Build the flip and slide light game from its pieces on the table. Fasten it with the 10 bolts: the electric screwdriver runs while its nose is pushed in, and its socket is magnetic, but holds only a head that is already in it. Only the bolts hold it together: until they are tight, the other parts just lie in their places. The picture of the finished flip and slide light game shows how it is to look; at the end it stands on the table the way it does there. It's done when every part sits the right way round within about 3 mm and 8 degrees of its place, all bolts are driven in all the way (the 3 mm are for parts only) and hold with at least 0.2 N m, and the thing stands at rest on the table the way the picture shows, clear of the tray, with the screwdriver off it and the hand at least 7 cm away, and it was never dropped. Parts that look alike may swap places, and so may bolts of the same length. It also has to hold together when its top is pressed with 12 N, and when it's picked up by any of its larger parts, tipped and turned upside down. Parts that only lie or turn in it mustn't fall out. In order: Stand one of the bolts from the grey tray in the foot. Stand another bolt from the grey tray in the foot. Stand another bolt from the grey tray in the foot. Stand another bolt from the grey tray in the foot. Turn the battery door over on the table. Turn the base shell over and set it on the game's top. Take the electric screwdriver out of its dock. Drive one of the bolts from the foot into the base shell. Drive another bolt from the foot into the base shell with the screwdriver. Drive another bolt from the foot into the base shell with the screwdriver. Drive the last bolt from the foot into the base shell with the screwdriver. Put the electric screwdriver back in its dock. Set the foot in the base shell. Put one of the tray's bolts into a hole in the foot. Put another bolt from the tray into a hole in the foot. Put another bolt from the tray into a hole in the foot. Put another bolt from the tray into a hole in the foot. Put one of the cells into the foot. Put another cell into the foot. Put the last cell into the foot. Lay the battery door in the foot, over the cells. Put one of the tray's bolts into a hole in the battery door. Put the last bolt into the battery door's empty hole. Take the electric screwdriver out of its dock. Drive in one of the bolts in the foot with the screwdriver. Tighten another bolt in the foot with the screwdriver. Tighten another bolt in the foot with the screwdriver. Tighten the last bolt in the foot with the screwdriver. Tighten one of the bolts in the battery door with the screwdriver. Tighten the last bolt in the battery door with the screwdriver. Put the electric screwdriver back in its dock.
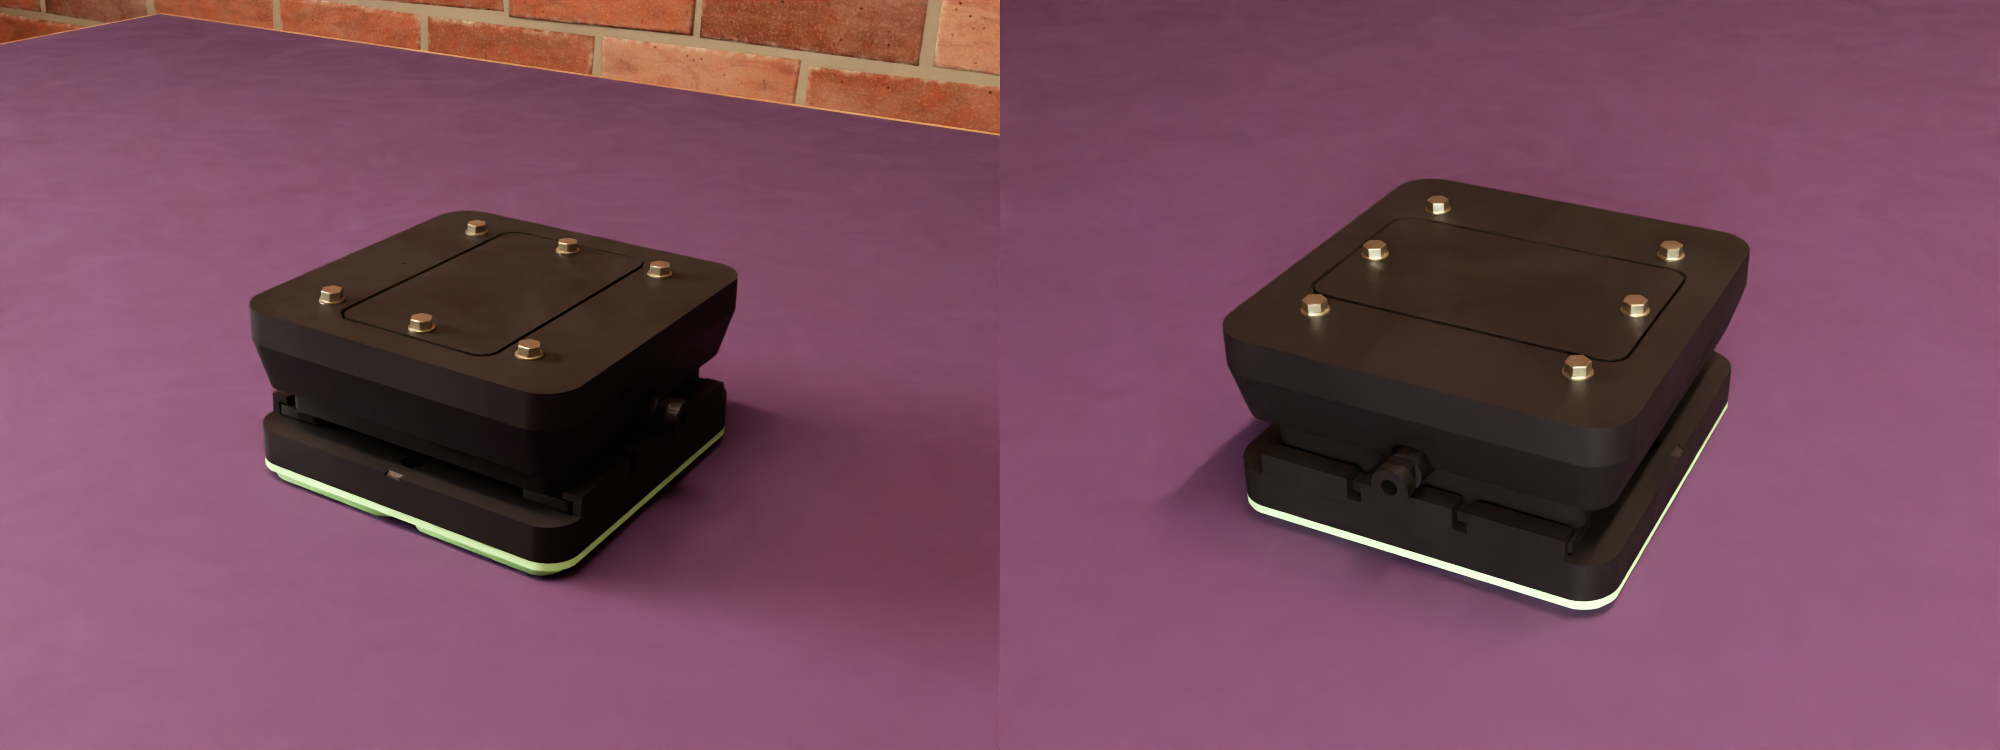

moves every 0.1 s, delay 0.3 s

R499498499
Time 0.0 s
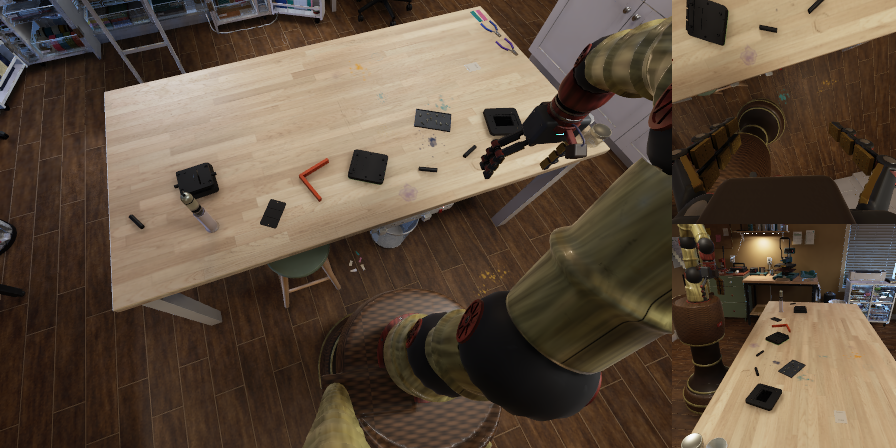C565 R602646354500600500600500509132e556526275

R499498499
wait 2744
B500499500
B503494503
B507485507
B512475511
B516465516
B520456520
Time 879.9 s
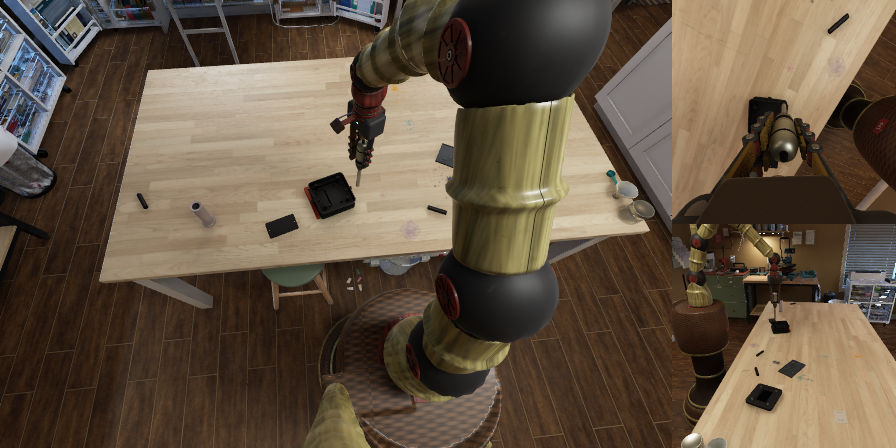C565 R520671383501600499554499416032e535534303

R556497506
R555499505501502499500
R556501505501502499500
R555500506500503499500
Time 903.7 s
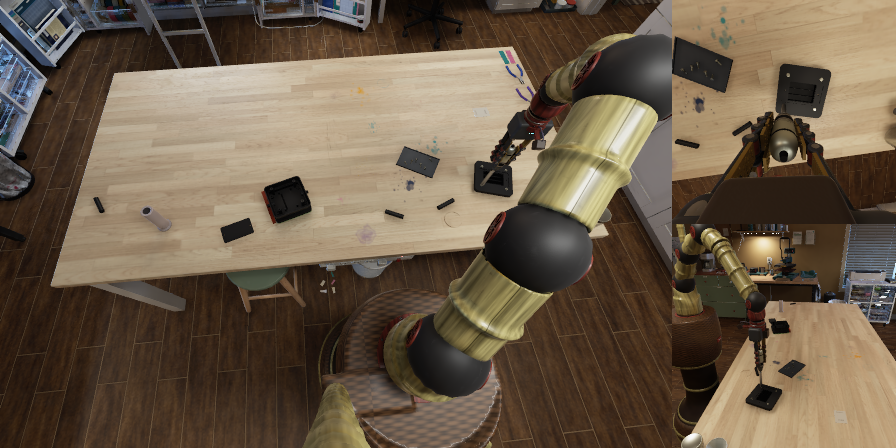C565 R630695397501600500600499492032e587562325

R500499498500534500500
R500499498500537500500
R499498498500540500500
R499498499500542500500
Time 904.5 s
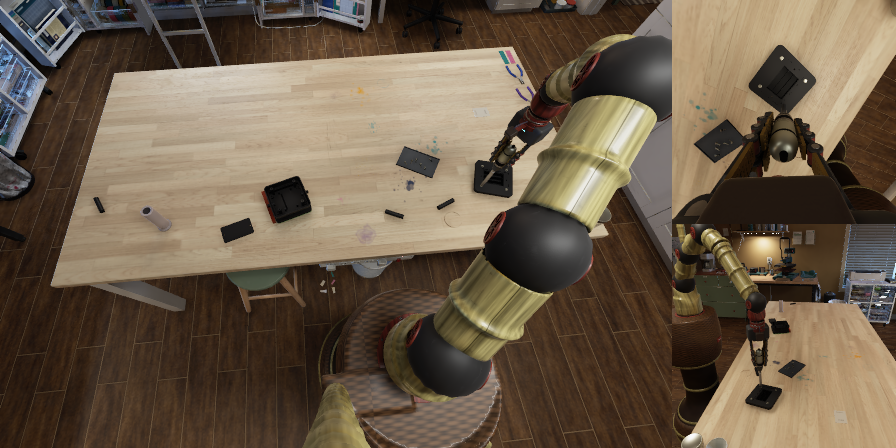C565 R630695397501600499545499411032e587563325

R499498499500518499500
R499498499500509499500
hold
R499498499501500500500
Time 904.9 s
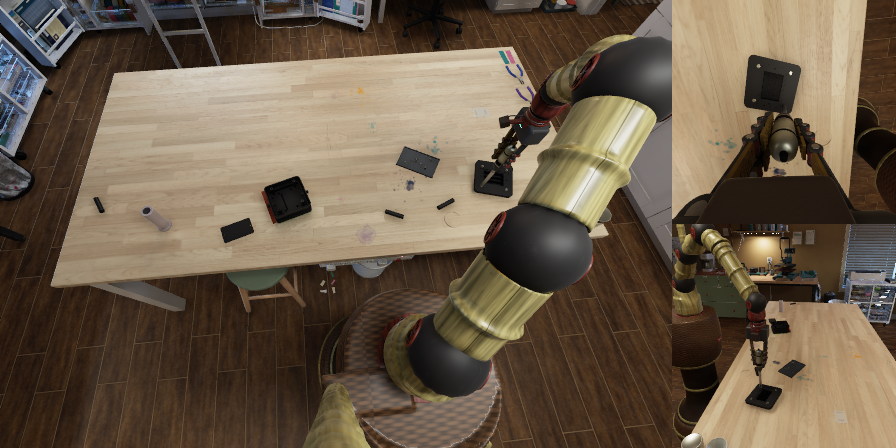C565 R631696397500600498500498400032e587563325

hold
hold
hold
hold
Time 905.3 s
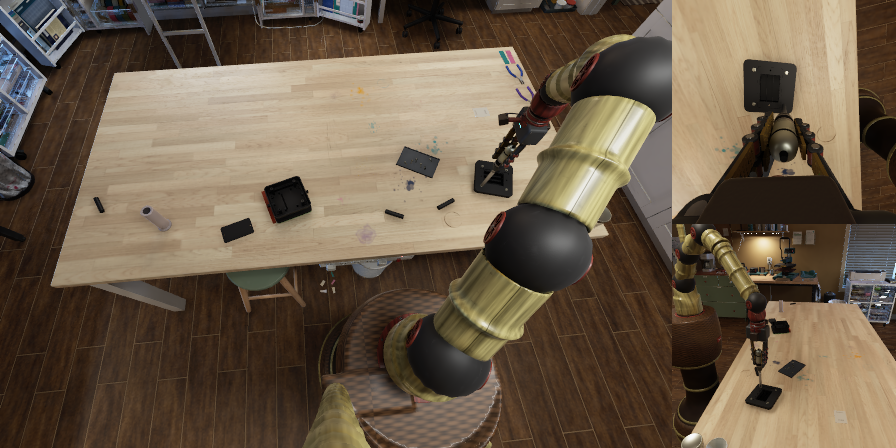C565 R631696398500600498492498400032e587563325

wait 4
R500493499500499500500
R500488499500496500500
R501486499500487499500
R502488499501477499500
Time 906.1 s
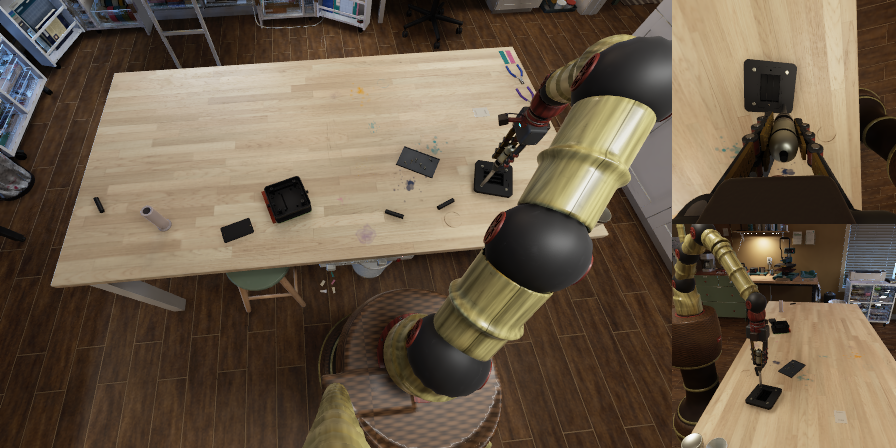C565 R631695398500600498492498400032e587563325

R503492500501473500500
R503495501500474500500
R502498500500483500500
R500499500500491500500
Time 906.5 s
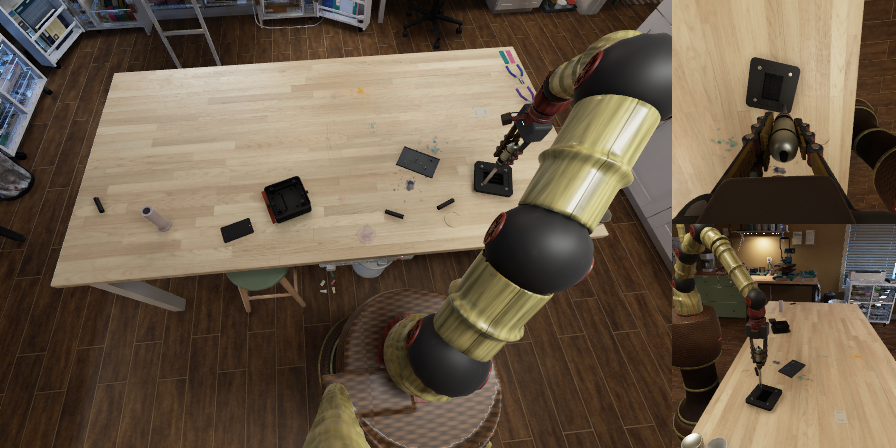C565 R631692398501600499515499401032e586561323

R499499499500496500500
R499500499
R500500499501498499500
R500500499
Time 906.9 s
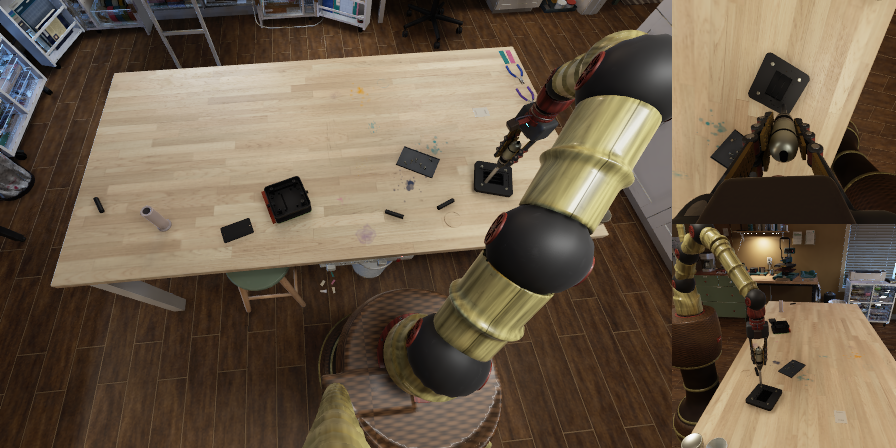C565 R632692398501600499536499407032e587562324

R499498498500499500500
hold
R499497499
hold
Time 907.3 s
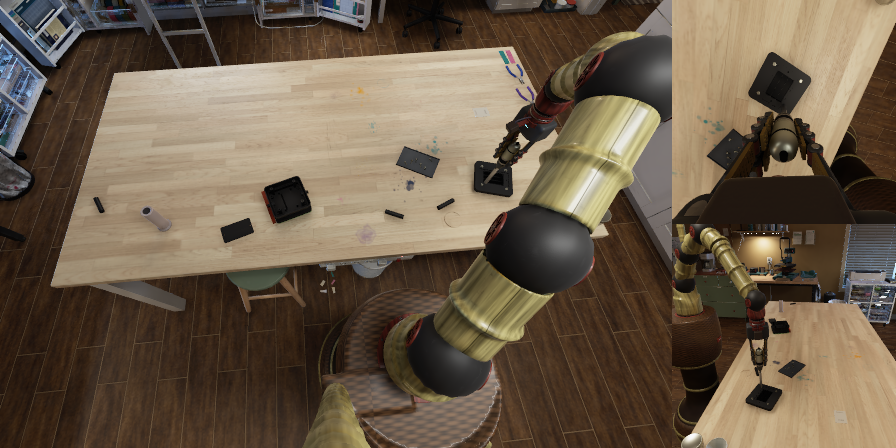C565 R632693398501600500538499408032e587563324

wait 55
R498498498
R497500498
R495500498
R494500498
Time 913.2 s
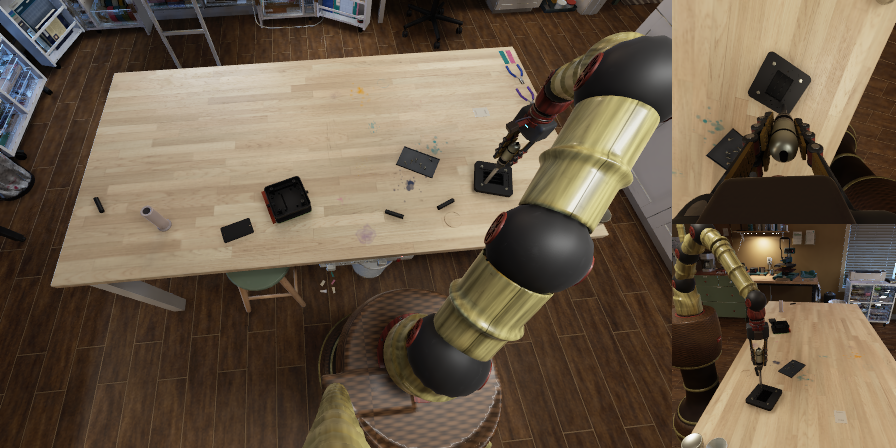C565 R632693398501600499538499408032e587563324

R495500498
R497500499
R499500499
hold
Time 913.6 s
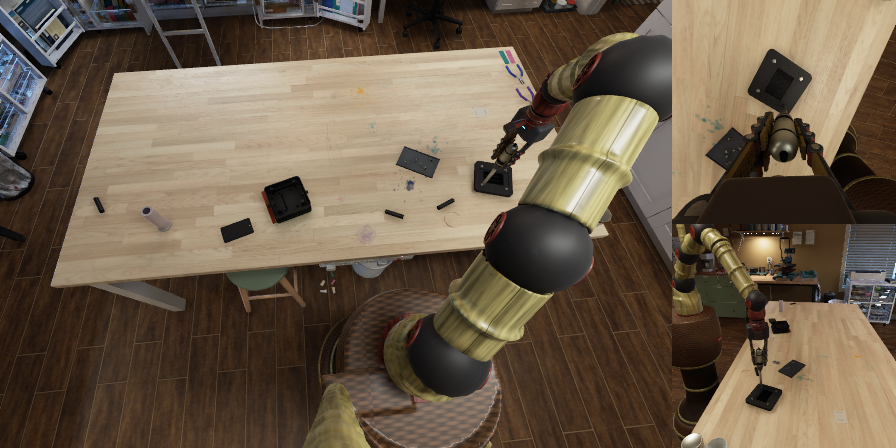C565 R631694398501600499538499408032e586563324

R499499499
R499497499
hold
hold
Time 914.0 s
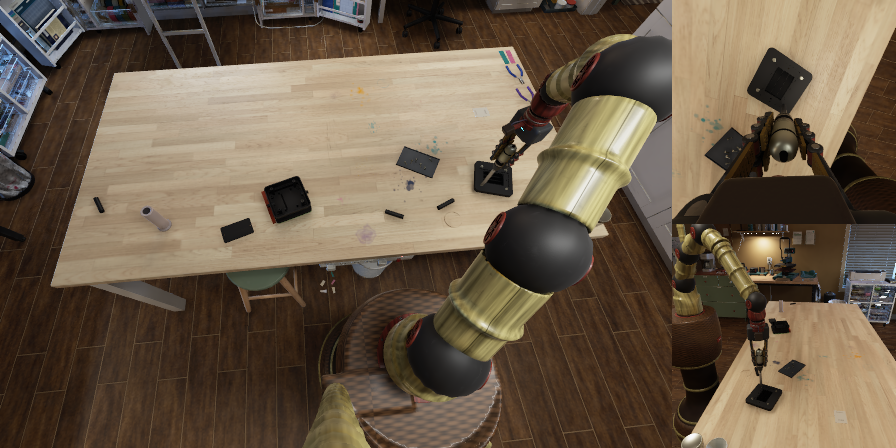C565 R630695398501600499538499408032e587563325

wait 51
R499498499500498500500
R498499498500494500500
R498499498500486500500
R498499499500478500500
R499498499500469500500
R500498499501463500500
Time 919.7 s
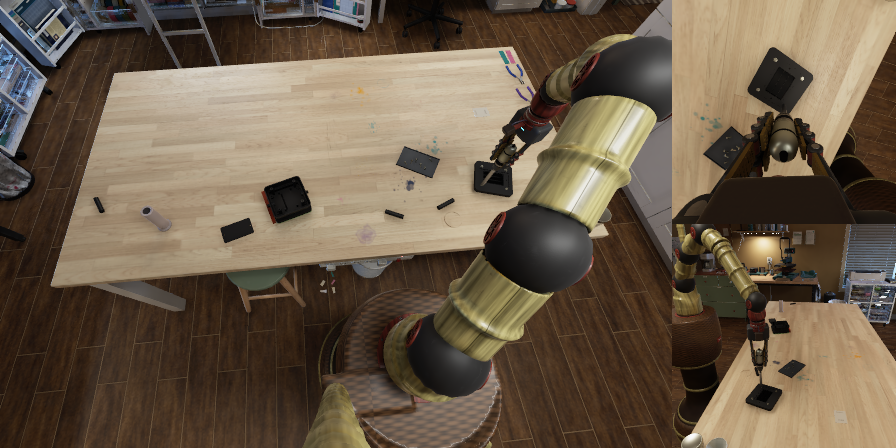C565 R630695398501600499542499409032e587563325

R500498499501459500500
R499498499500459500500
R498498499500460500500
R498498499500463500500
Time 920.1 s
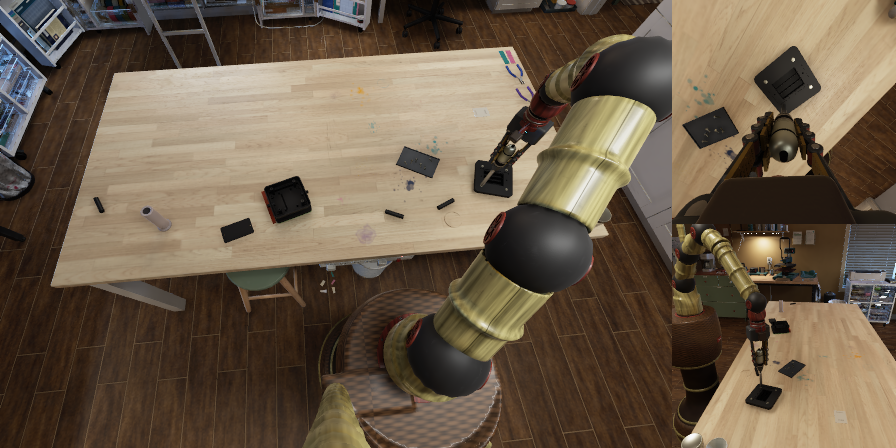C565 R630695398501600500574499433032e587563325

R499498498500472500500
R500498498500481500500
R500498499500490500500
R499498500
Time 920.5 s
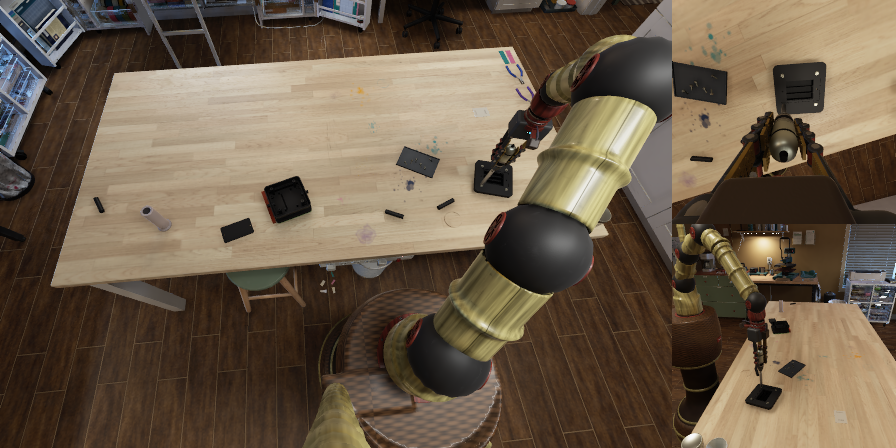C565 R630695397500600500599500489032e587563325

hold
hold
hold
hold
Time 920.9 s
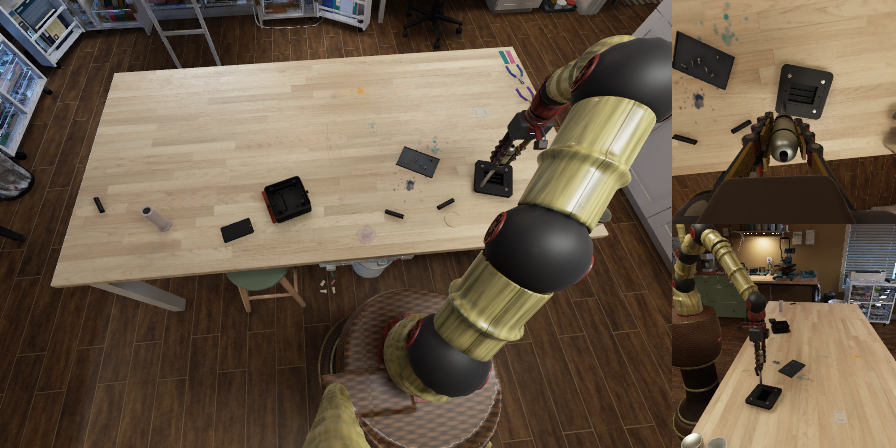C565 R630695397500600499600500501032e587564325

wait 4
R499498499501500500500
hold
hold
hold
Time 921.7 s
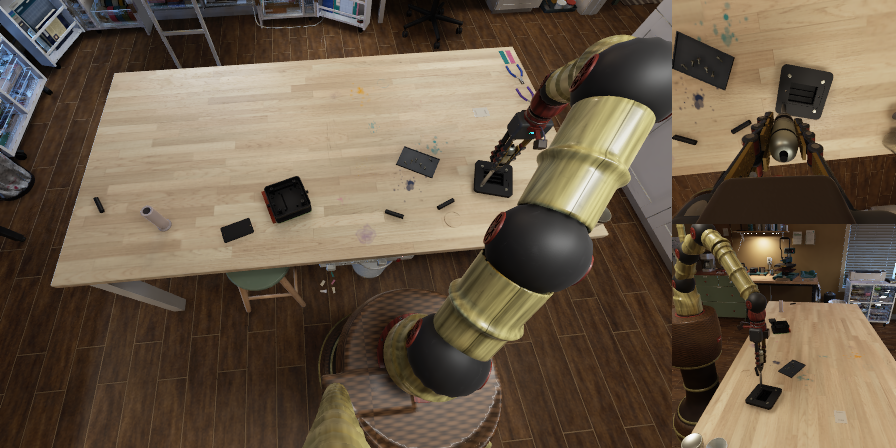C565 R630695397500600500600500501032e587564325

R499496499500501500500
R499496499500511500500
R499496498500523500500
R499498498500531500500
R499498498501533500500
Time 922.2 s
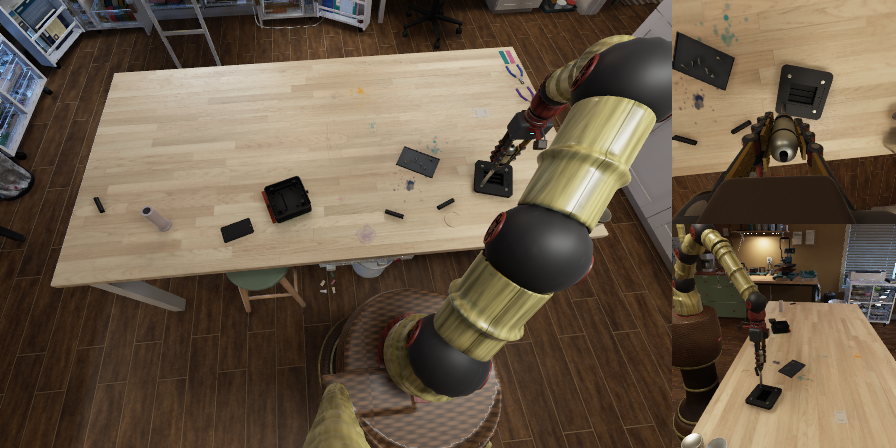C565 R630695397500600500600500501032e587563325

R499498499501533500500
R499498499500533500500
R499499499500536500500
R499499499500539500500
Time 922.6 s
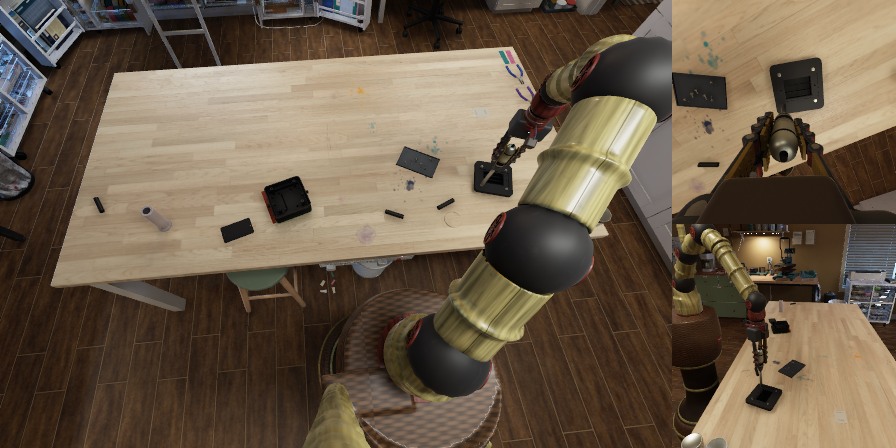C565 R630695397500600500593500463032e587563324

R499498499500541500500
R499498499500541500500
R499499499500539500500
R499498499500536500500
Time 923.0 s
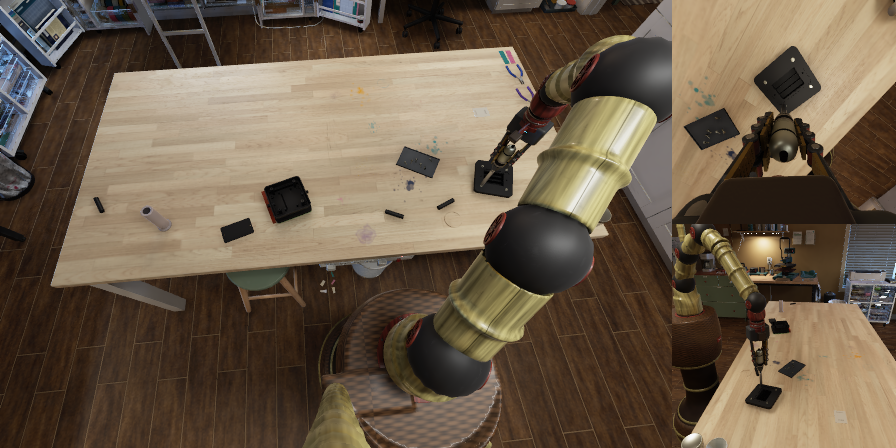C565 R630695398501600500557499418032e587563325

R499498499500529500500
R499498499500521500500
R499499499500512500500
hold
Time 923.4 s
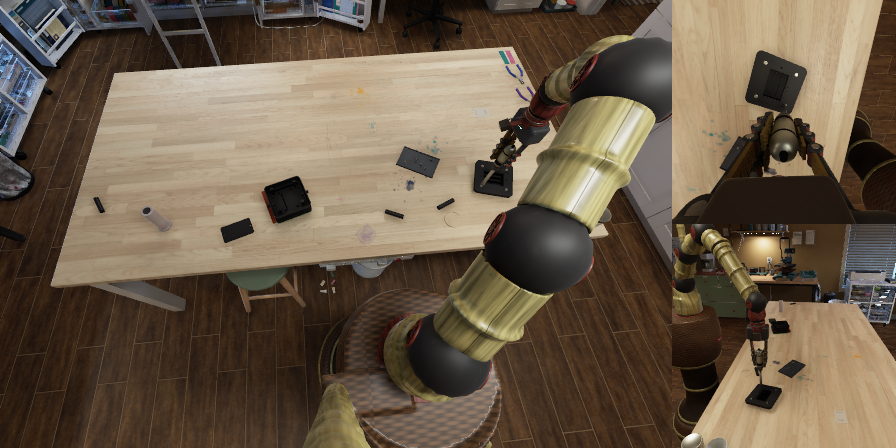C565 R630695398501600499507499400032e587564325

hold
hold
hold
hold
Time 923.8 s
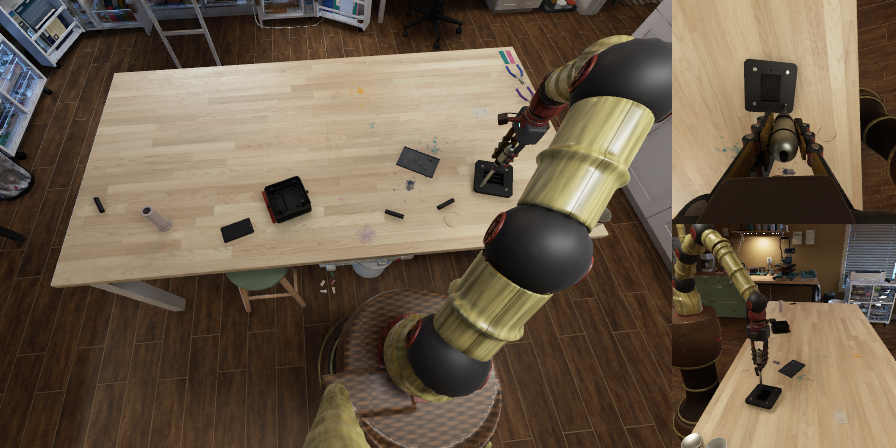C565 R630696398500600498492498400032e587564325

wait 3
R499498499501500499500
hold
R499495499
R500490499500499500500
R501486500500492500500
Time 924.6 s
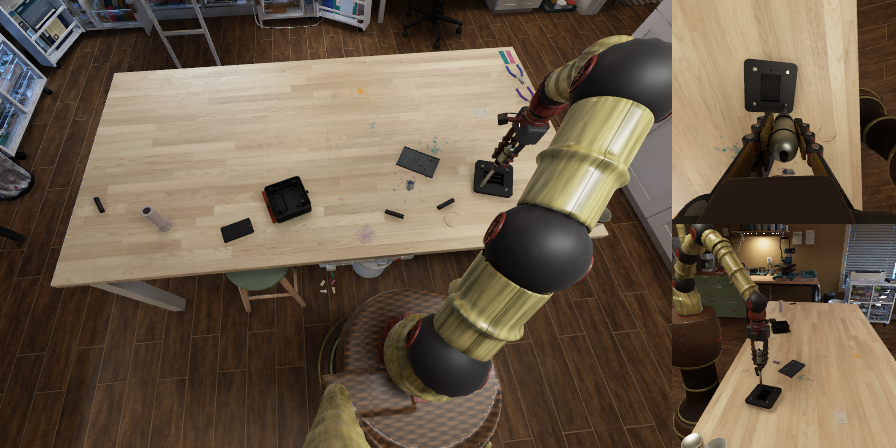C565 R630696398501600499492499400032e586564325

R502486500500481500500
R503490499500474500500
R503495500500472500500
R503498500500478500500
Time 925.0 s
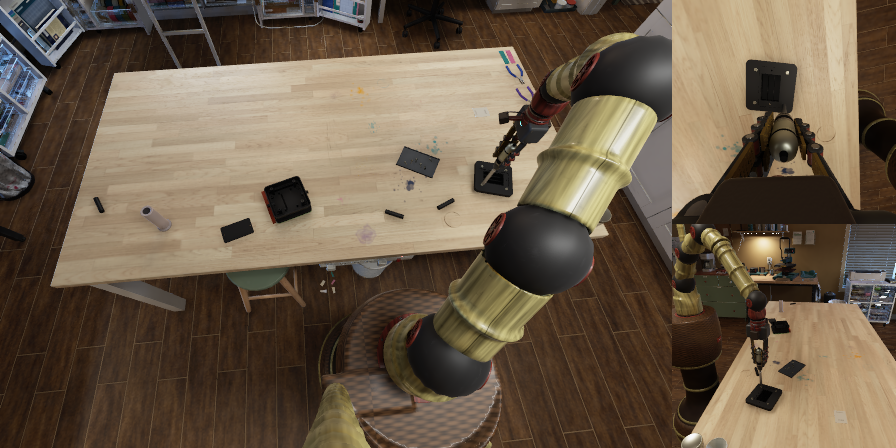C565 R631693398501600499500499400032e586562324

R501500500500487500500
R500499499501494500500
R499499499
R499499499500498500500
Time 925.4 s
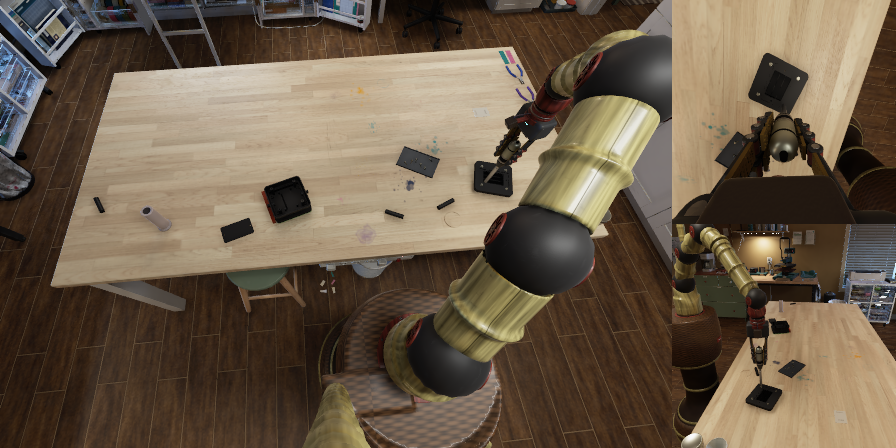C565 R632692398501600499531499405032e586562324

R499501498500498500500
hold
hold
hold
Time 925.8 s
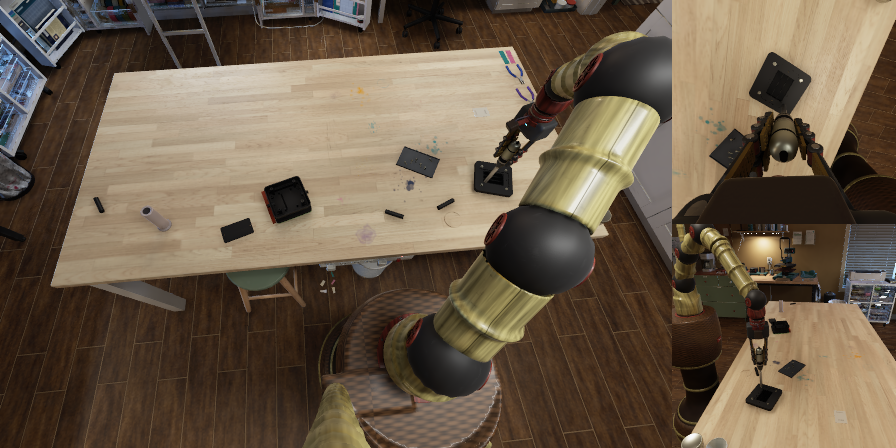C565 R632693398501600499538499407032e587563324

R499497499
hold
hold
hold
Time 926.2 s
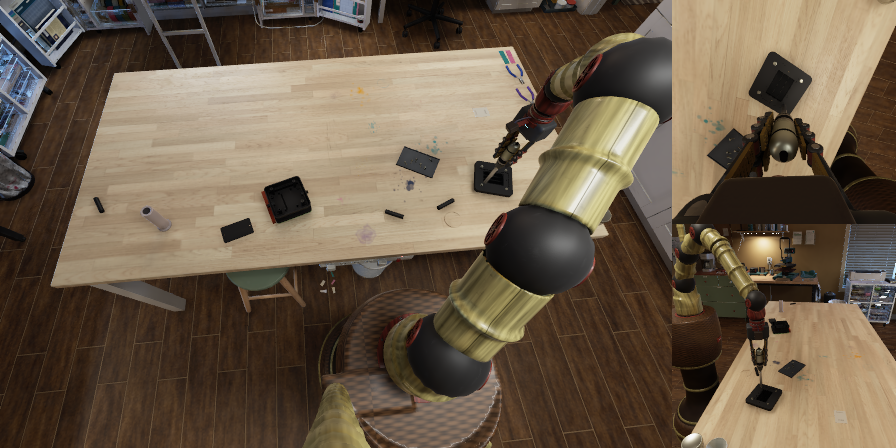C565 R632693398501600500538499408032e587563324

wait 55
R497498498
R496499497
R495500496
R495500496
R496500497
R498500498
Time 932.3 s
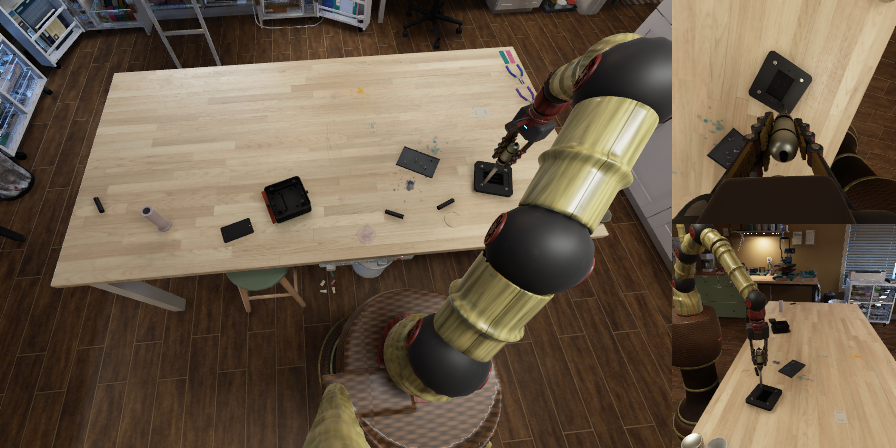C565 R631694398501600500538499408032e586563324

R499500499
hold
R499498500
R499497499
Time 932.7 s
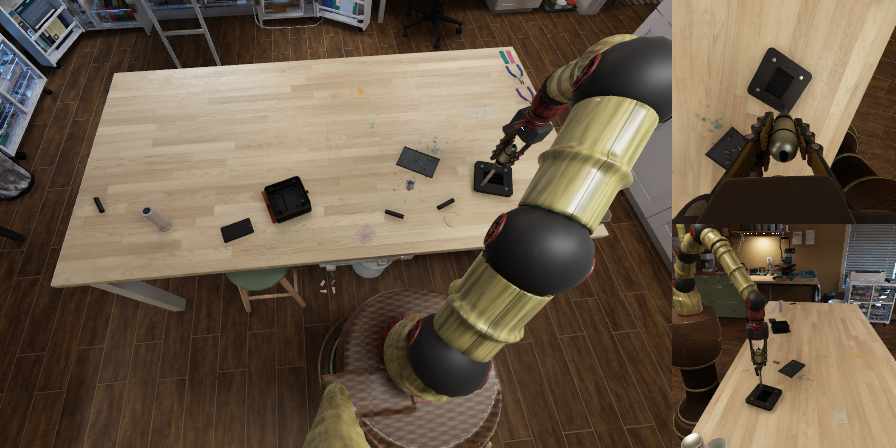C565 R630695397501600500538499408032e586563324

hold
hold
hold
hold
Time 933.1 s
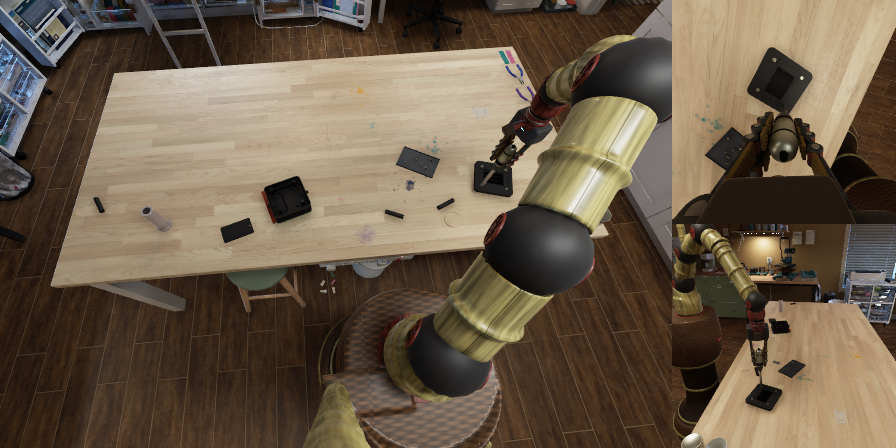C565 R630695397501600500538499408032e586563324

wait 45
R499498499500498500500
R499498499500496500500
R499498499500490500500
R499498499500482500500
R499498499500472500500
R499498498500465499500
